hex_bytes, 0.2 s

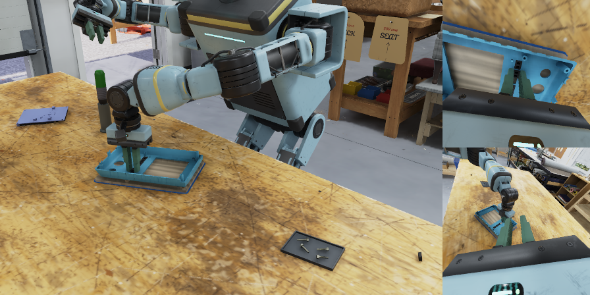R -368 261 1288, 32 34 -88, -76 -47 -45, 18. L -249 569 1058, 0 100 0, -97 0 25, 12. Base. Camera 597, 0 44 90, 100 1 0

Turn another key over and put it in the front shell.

800800800800800800D64800800800800800800FF4800800800
